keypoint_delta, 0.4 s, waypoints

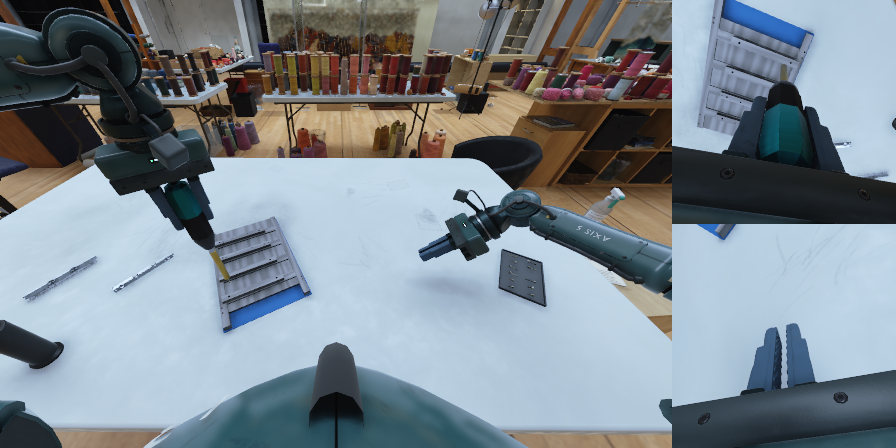R 216 416 355, -75 66 -1, 19 23 96, 7. L -230 230 275, 1 100 0, -82 0 -57, 33. Base. Head 0 42. Camera 490, 0 67 74, 100 0 0

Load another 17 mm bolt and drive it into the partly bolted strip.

R565478494557551497569552503 L486525494528499518473500480 B500500500
